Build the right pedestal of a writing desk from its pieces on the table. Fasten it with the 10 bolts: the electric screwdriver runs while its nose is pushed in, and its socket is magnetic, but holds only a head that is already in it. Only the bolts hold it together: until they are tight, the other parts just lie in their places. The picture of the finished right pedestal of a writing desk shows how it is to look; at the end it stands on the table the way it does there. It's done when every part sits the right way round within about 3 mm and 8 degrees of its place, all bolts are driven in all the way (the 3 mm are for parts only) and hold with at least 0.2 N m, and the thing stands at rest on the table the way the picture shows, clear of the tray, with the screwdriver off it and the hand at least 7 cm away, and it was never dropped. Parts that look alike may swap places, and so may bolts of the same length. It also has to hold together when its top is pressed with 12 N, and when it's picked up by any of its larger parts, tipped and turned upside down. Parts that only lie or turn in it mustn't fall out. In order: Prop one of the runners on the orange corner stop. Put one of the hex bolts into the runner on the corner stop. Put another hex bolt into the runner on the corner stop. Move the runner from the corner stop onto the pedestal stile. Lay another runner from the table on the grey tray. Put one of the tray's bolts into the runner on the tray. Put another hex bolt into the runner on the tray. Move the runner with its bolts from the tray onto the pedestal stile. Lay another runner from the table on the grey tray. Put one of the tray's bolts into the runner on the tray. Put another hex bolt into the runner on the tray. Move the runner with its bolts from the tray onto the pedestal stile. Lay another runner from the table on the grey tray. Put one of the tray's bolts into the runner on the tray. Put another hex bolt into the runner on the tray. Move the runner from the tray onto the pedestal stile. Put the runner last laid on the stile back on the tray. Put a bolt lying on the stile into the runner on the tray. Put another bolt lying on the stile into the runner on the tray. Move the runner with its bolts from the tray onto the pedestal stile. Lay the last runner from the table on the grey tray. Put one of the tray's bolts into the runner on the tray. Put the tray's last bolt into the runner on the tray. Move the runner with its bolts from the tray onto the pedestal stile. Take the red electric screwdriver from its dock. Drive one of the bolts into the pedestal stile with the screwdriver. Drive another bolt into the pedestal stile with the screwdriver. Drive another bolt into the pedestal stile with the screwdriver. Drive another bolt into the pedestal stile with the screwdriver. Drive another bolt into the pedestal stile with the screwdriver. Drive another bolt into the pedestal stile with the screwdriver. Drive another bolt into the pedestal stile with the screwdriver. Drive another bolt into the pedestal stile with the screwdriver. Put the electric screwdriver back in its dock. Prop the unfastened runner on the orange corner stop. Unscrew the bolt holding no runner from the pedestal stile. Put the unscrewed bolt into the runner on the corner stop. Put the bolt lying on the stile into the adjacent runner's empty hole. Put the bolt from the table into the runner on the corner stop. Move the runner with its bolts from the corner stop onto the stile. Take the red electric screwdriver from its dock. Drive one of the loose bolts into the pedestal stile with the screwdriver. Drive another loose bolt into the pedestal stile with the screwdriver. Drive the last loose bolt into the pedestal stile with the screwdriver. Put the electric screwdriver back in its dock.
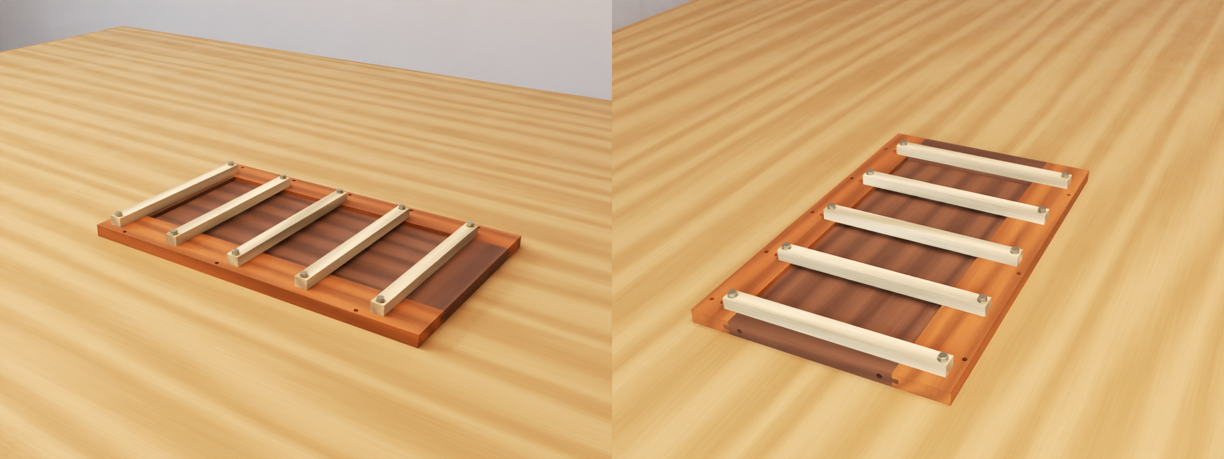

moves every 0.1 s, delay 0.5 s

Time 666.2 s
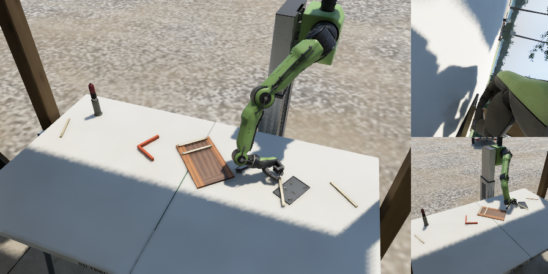C540 R590790523569538438567501574000t518539606i520551608m507544568r490541560e566710566

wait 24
Rt500501500i500499500
Rt500499500i500501500
Rt500498500i500502500
Rt500497500i500503500
Rt500499500i500504500m500500502r500499502
Ri499503500m500500504r500499504
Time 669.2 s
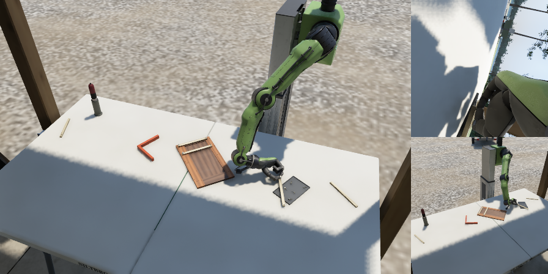C540 R590790523568537437567501574000t518539606i519551608m507544568r490541560e566710566

Rt499501500i499502500m500499504r500499504
Rm500500503r500500503
Rr500500502
Rm499500502
